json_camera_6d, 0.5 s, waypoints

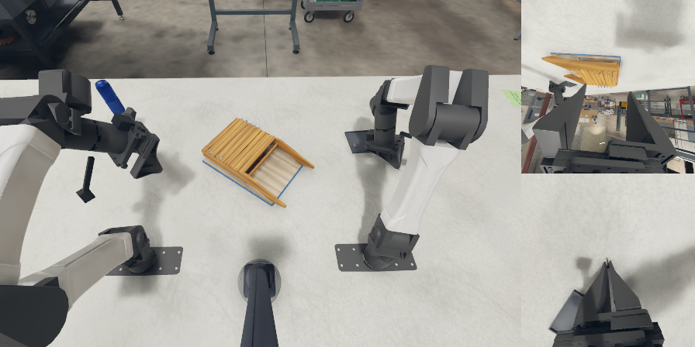R 438 -26 755, 29 73 62, -64 63 -44, 6. L -262 -30 560, 47 3 88, -67 -64 38, 70. Camera 1392, 0 -55 -84
{"right": {"position": [0.438, -0.026, 0.755], "rotation": [0.713, 0.269, -0.647, -0.640, 0.626, -0.444], "gripper": 0.006}, "left": {"position": [-0.262, -0.030, 0.560], "rotation": [-0.572, 0.770, 0.281, -0.670, -0.637, 0.382], "gripper": 0.070}}

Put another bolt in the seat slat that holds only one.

{"right": {"position": [0.376, -0.071, 0.737], "rotation": [0.774, 0.357, -0.523, -0.597, 0.686, -0.417], "gripper": 0.000}, "left": {"position": [-0.262, -0.030, 0.560], "rotation": [-0.573, 0.769, 0.281, -0.669, -0.638, 0.382], "gripper": 0.070}}
